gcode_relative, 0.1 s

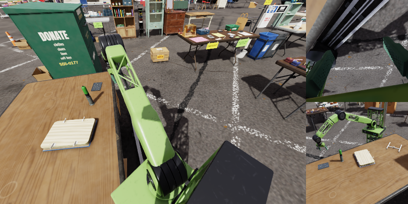R 990 -309 101, -26 -8 -96, 51 -86 -7, 98. Base. Camera -2 138 790, 51 -49 -71, -70 -72 0

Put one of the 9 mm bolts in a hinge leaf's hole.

G91 G1 X1.0 Y13.1 Z-2.2 A2.4 B2.3 C-6.6 S58.1
